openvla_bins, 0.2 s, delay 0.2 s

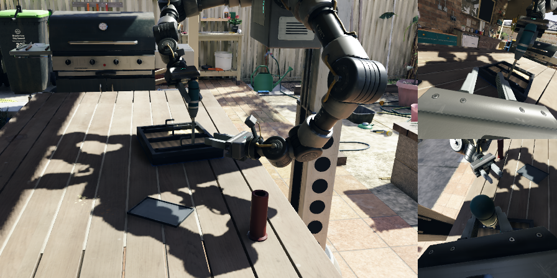R -52 -138 1351, 42 83 -37, -82 18 -54, 36. L 13 0 1211, -85 -17 50, 53 -29 80, 40. Base. Camera 543, 2 -94 -34

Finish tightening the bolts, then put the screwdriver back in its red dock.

128 128 128 128 128 128 61 128 128 128 128 128 128 94 128 128 128
